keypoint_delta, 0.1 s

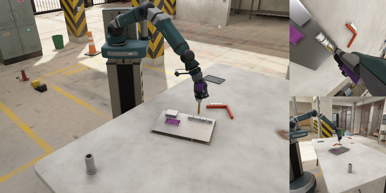R 276 624 1100, 4 50 -86, 65 64 40, 0, tips 72 92 78, 22 53 86, 5 43 73. Base. Camera 815, -2 48 88, 100 4 0

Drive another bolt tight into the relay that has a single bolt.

R492511493496503502496503501t492504501i500499496m500501494
